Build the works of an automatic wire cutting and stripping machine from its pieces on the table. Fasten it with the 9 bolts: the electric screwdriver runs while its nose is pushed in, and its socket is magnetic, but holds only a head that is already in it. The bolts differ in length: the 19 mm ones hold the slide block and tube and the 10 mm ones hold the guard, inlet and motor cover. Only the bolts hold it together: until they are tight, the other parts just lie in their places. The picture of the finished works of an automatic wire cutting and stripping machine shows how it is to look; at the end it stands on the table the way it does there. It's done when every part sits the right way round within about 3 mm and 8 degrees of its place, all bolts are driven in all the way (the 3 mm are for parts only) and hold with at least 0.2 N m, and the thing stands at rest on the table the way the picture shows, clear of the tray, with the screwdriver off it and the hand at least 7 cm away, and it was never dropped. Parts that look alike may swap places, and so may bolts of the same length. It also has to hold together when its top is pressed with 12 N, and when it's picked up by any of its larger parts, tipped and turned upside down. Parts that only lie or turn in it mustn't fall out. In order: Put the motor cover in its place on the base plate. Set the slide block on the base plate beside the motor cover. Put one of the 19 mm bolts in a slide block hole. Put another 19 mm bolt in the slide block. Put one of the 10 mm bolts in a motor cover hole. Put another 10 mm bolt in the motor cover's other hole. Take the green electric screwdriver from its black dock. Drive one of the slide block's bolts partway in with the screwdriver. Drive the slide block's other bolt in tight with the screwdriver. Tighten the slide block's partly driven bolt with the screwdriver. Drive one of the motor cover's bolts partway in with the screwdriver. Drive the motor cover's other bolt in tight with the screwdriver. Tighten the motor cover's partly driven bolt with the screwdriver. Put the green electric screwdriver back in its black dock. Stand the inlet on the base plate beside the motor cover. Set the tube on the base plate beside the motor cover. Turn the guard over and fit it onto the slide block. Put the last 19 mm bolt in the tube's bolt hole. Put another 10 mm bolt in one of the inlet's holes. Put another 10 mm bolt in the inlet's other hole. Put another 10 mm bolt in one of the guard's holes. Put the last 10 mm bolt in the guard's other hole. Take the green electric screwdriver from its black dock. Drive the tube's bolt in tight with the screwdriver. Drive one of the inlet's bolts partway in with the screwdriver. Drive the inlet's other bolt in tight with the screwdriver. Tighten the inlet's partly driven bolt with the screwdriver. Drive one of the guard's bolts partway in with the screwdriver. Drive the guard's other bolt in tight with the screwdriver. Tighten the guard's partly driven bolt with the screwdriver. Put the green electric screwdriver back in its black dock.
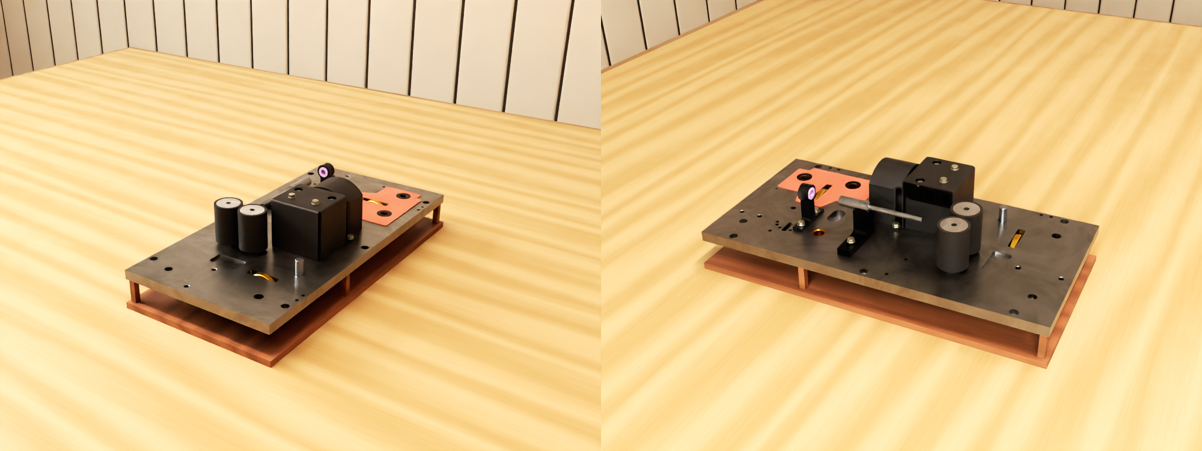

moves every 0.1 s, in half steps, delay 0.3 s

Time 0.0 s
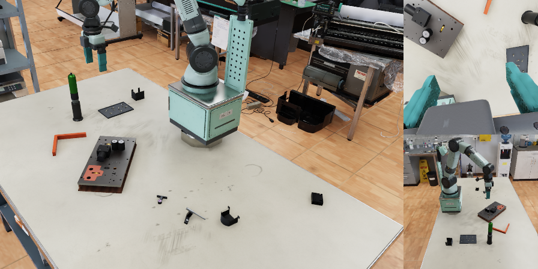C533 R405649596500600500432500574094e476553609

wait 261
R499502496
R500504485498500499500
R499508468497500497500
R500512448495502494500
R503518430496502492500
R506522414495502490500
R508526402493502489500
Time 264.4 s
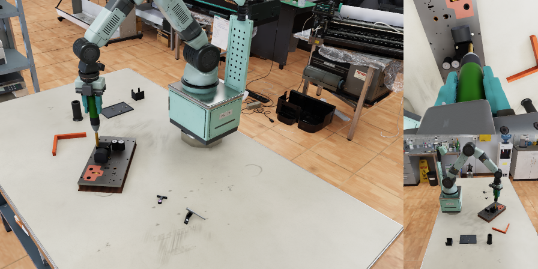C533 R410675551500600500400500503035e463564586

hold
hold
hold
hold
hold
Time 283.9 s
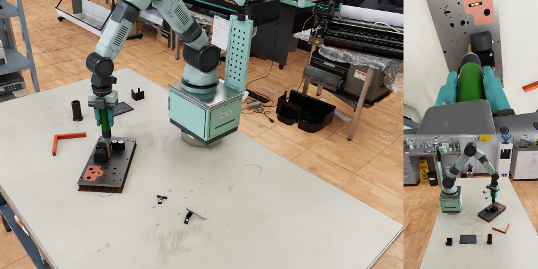C533 R422685546499600500400499503035e464565581

R503506505
R505506506
hold
hold
R503506505
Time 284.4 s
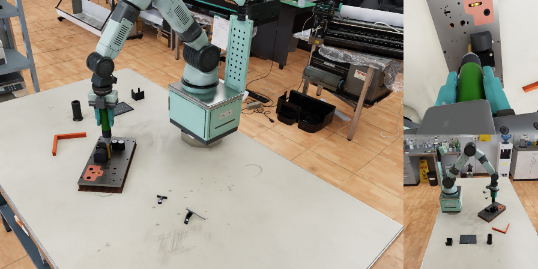C533 R422685547499600499400499503035e464565582

hold
hold
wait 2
R501506503
R500506500
hold
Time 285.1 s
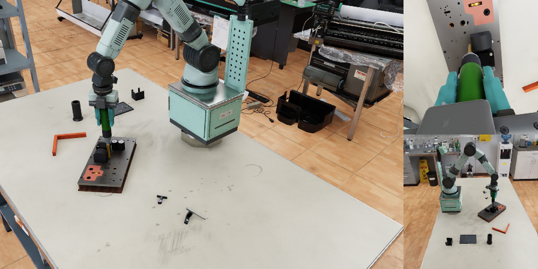C533 R422685547499600498400499503035e464565582

R502508501
R502508501
hold
hold
hold
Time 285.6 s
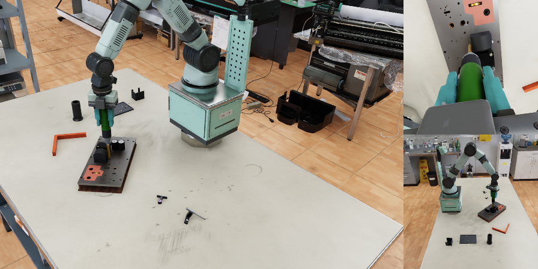C533 R422685546499600500400499503035e464565582

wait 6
R501506503
R503504503
R503504505
R505504506
hold
hold
hold
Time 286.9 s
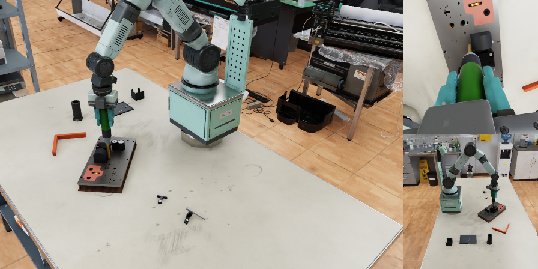C533 R422684546499600499400499503035e464565582

R505506506
hold
R505504506
R505506506
hold
hold
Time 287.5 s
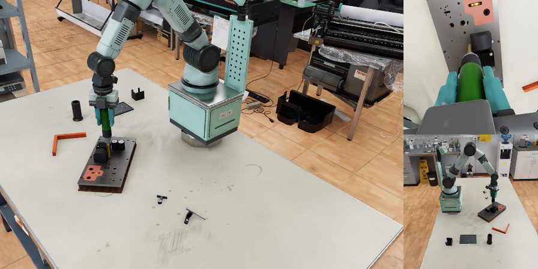C533 R422684547498600499400499503035e465565582

R503506503
hold
R501506503
R502506501
R500506500
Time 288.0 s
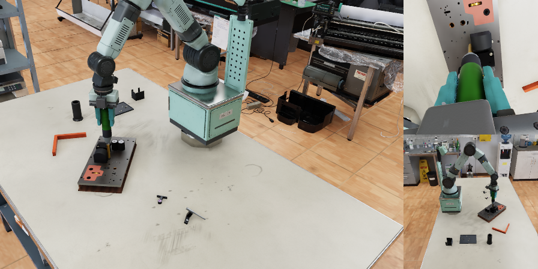C533 R422684547498600498400498503035e465565582

hold
R500508500
hold
R502506501
hold
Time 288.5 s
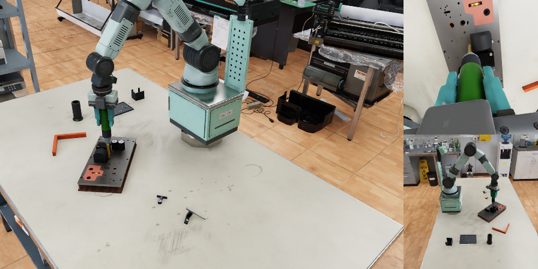C533 R422684546499600499400499503035e464565582

hold
hold
hold
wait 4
R501504503
R501502503
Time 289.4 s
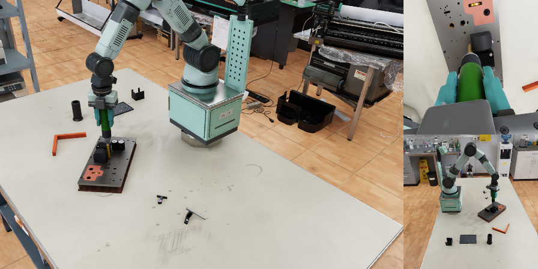C533 R421685546499600500400499503035e464565581

R503500503
R503498503
R503498503
R503498505
R503496503
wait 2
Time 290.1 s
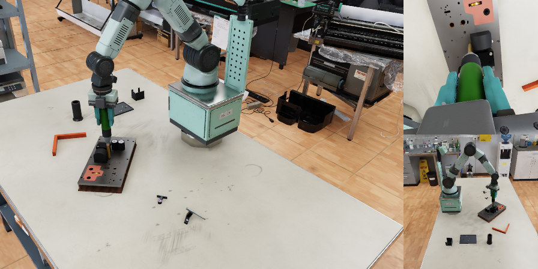C533 R422684547499600500400499503035e465565582

hold
hold
hold
hold
hold
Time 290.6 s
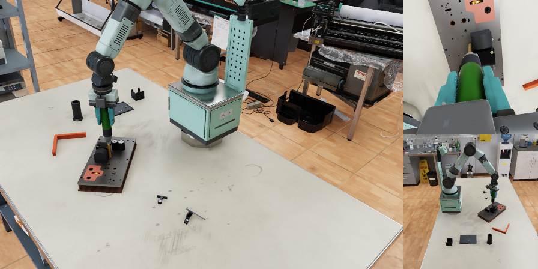C533 R422684547500600500400500503035e465565582

hold
hold
hold
hold
hold
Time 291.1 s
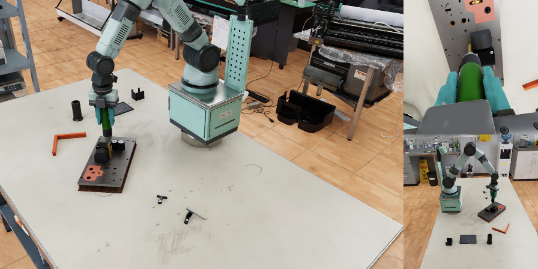C533 R422684547500600500400500503035e465565582

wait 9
R498498499
R499500497
R498502499
R500502500
R500502500
hold
R500502500
R499504502
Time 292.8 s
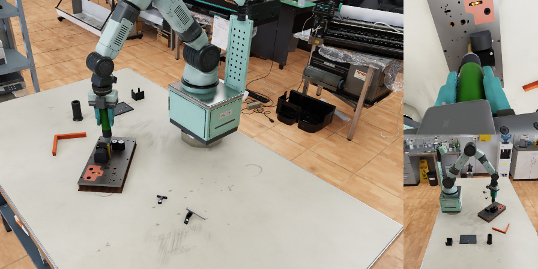C533 R422684547499600500400500503035e464565582

hold
hold
R502504501
hold
hold
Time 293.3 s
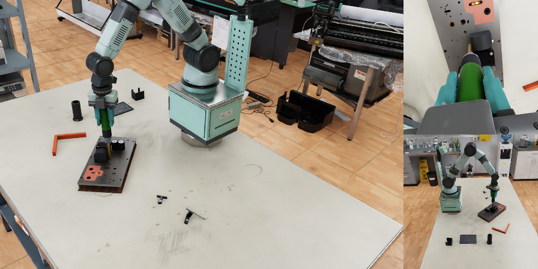C533 R422684547500600500400500503035e464565582

hold
hold
R500504500
R499506502
hold
hold
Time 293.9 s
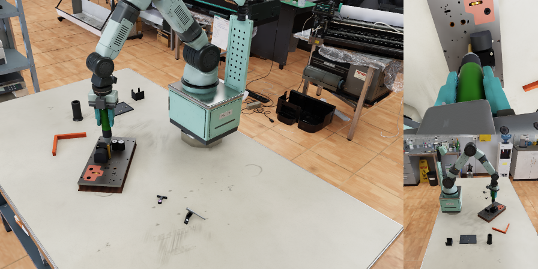C533 R422685547499600500400499503035e464565582

hold
hold
R502506501
hold
hold
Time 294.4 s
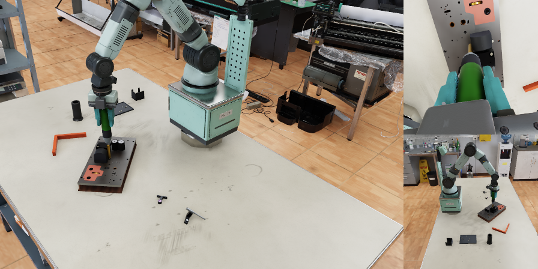C533 R422685547500600500400500503035e464565582

hold
hold
hold
hold
hold
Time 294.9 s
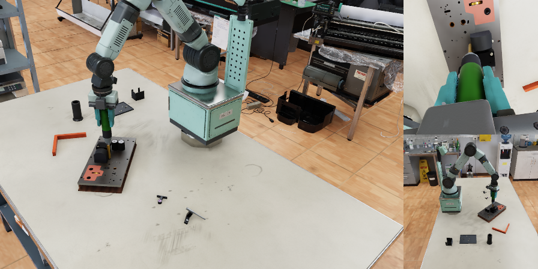C533 R422685547499600500400499503035e464565581

hold
hold
hold
hold
hold
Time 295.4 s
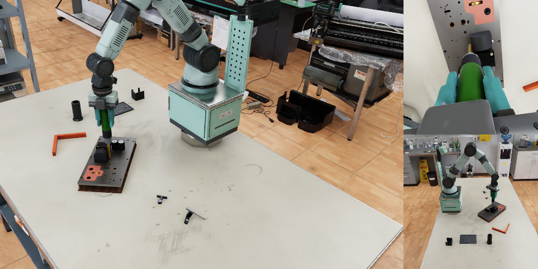C533 R422685547499600500400499503035e464565581

hold
hold
hold
hold
hold
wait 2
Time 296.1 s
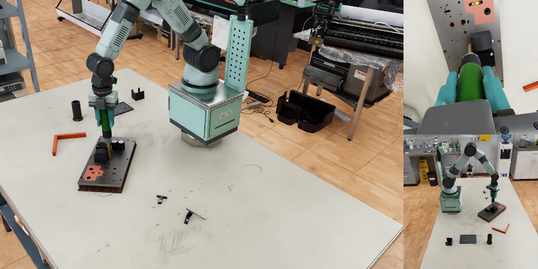C533 R422685547499600500400499503035e464565581

hold
hold
hold
hold
hold
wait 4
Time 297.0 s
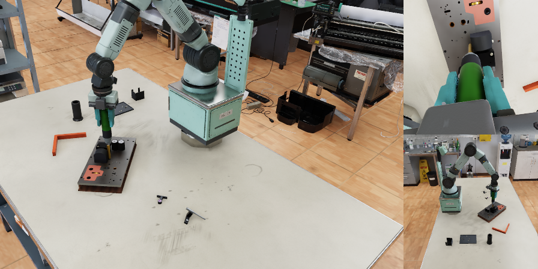C533 R422685547499600500400499503035e464565581

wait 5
R501502503
R499498502
R500488500
R500476500
R500458500
R496448501
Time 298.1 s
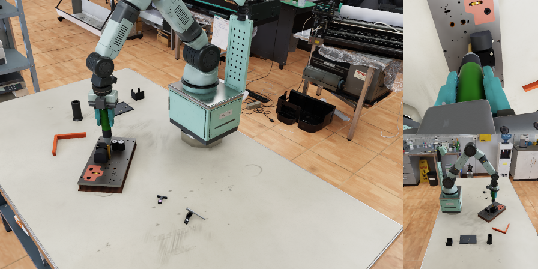C533 R422685547500600500400500503035e464565582

R483448501
R468458501
R454476500
R442494503
R449508503
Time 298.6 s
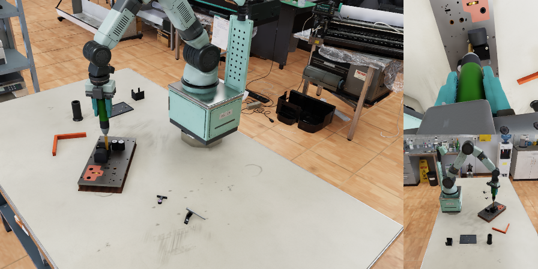C533 R420674547500600501400500503035e468562585

R462516501
R482516498
R494512500
hold
hold
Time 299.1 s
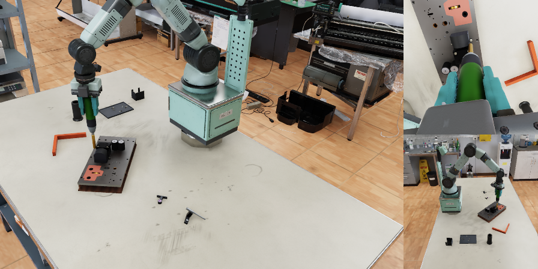C533 R408675547500600500400500503035e461566585

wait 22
R500500500
R500504500
R502508501
R502510501
R501508498
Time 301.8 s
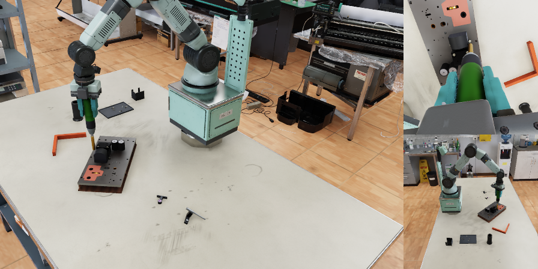C533 R407676547500600500400500503035e460567584

R501510498
R500510500
R500510500
R500508500
R500510500
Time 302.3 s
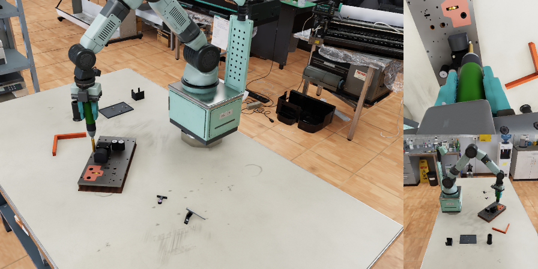C533 R408679547500600500400500503035e459568583

R500510500
R500508500
R501506498
R501504498
R500504500
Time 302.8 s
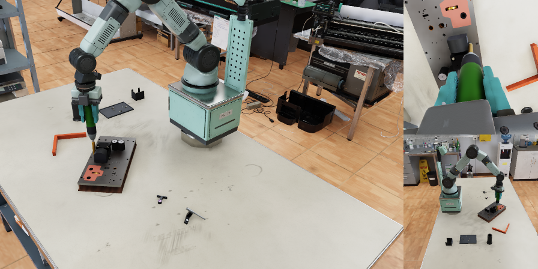C533 R408682547500600500400500503035e458569582

R500502500
R502502501
R500502500
R500504500
R500504500
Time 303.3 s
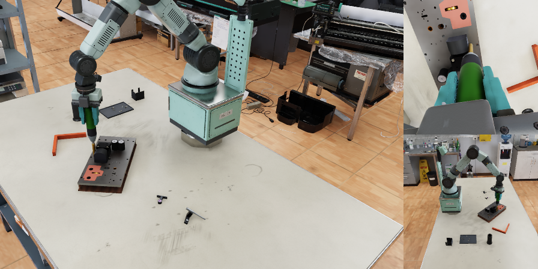C533 R408684547500600500400500503035e457570582

hold
R502504501
hold
hold
R500504500
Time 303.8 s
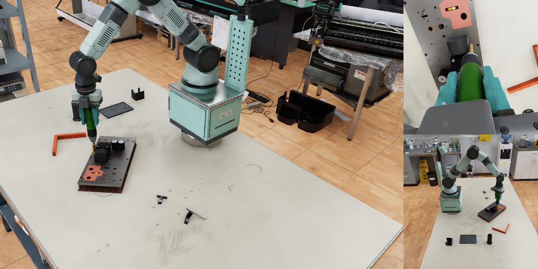C533 R408684547500600500400500503035e457570582

hold
hold
hold
R500504500
hold
hold
hold
R500506500
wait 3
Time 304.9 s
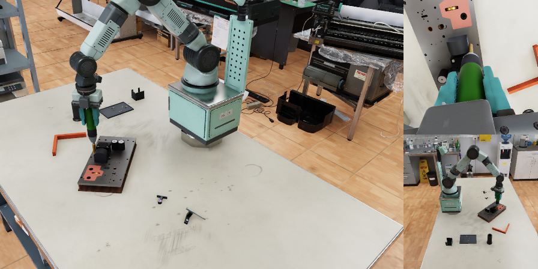C533 R408685547500600500400500503035e457570581

hold
R500506500
hold
hold
hold
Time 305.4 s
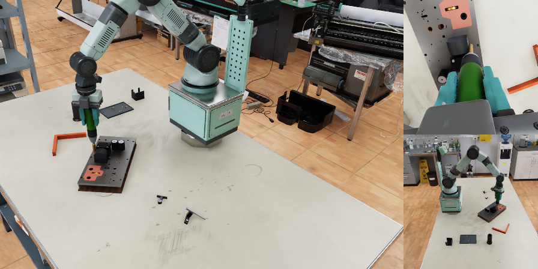C533 R408685547500600500400500503035e457570581

R500506500
hold
hold
hold
R500506500
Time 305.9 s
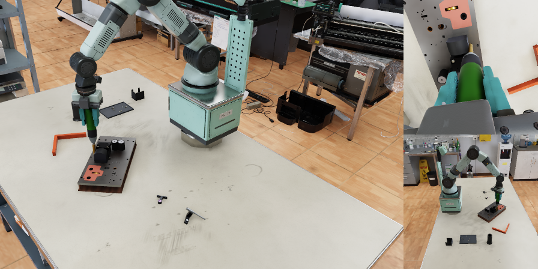C533 R408685547500600501400500503035e456571581

hold
hold
R499506502
hold
R500506500
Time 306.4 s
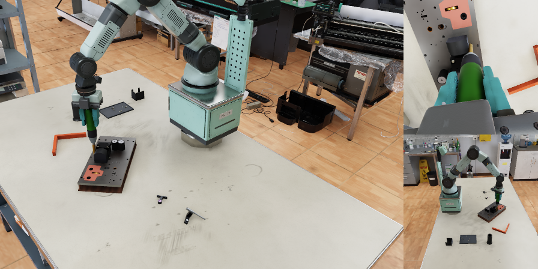C533 R408685547500600501400500503035e456571581

hold
hold
hold
R500506500
hold
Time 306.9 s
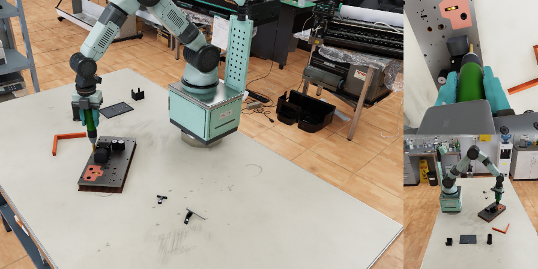C533 R408686547500600500400500503035e456571581

R500506500
hold
R500506500
hold
hold
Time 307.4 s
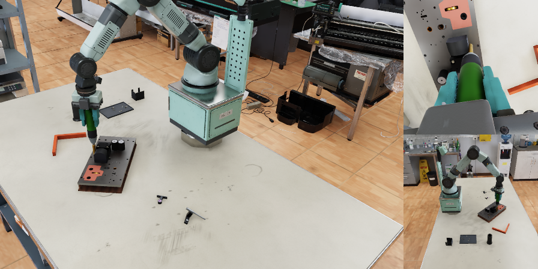C533 R408686547500600500400500503035e456571581

hold
hold
hold
hold
hold
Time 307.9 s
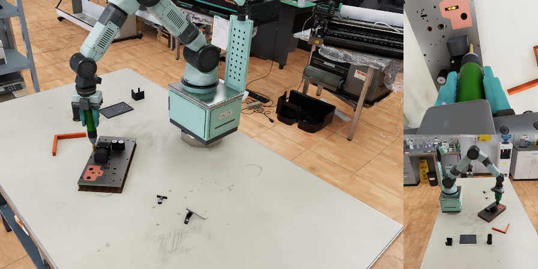C533 R408686547500600500400500503035e456571581

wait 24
R500502500
R500498500
R500486500
R498472499
R498452499
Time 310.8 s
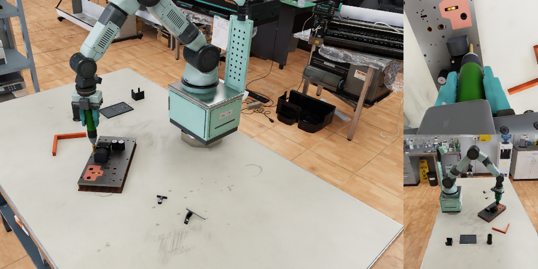C533 R408686547500600500400500503035e456571581

R503442499
R515448498
R530460499
R548476500
R559494500
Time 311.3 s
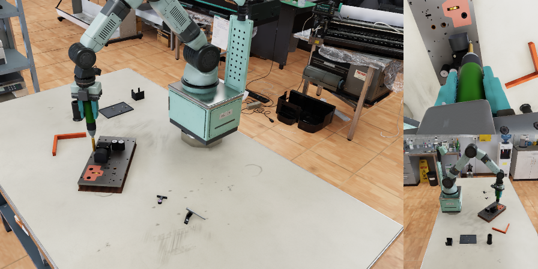C533 R408676547500600500400500503035e460567584

R552514500
R536530499
R519538500
R506538500
R500530500
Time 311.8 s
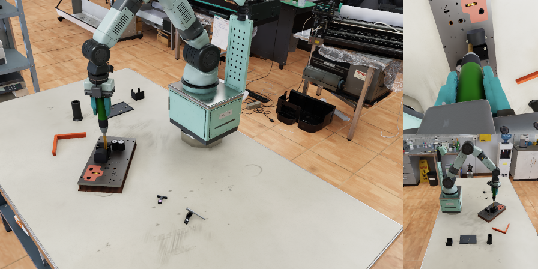C533 R420674547499600500400499503035e468561586

R500516500
hold
hold
R500498500
hold
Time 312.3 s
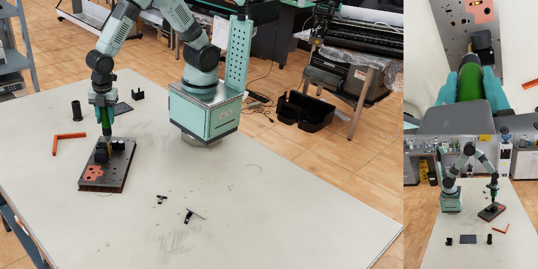C533 R422682546500600500400500503035e465564583

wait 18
R498502499
R498506499
R498506499
R500504500
R500502500
R500502500
R500502500
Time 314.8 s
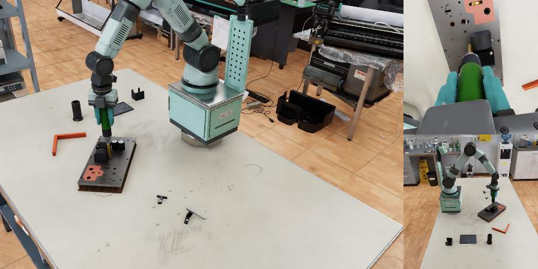C533 R422684546500600500400500503035e464565582

R500498500
hold
hold
hold
hold
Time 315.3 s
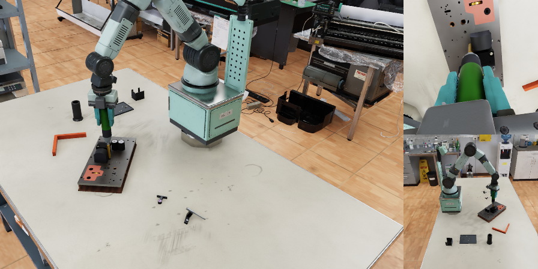C533 R422684546500600500400500503035e464565582

hold
hold
hold
hold
hold
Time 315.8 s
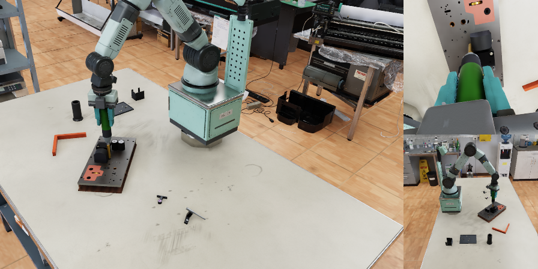C533 R422684546500600500400500503035e464565582

hold
hold
R500500500
hold
R500502500
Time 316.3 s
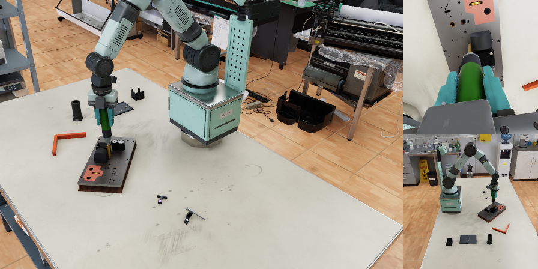C533 R422684546500600500400500503035e464565582

hold
R500504500
R500506500
hold
R500506500
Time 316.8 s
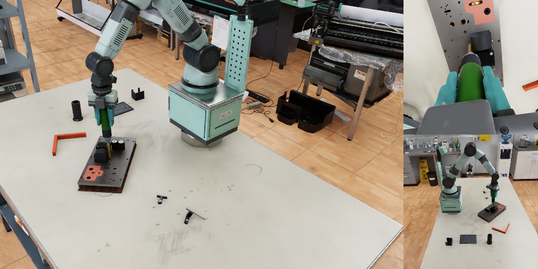C533 R422684546500600500400500503035e464565582

R500506500
R500506500
R500506500
hold
hold
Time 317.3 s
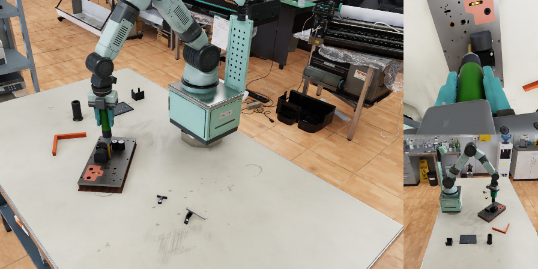C533 R422685546500600501400500503035e464566582

hold
R500506500
hold
hold
hold
